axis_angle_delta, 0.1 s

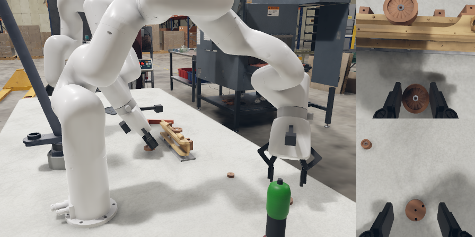R 538 -467 833, -32 -38 -87, -75 66 -1, 65. L 299 -15 808, 50 2 -86, 3 -100 0, 41. Camera 37 -1019 1201, 34 90 -29, 94 -35 -1

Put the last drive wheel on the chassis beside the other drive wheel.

right position: 0.0 0.0 0.0
left position: 0.5 -0.3 3.2; rotation: -0.04 0.14 0.99 4.2; gripper: 3.7
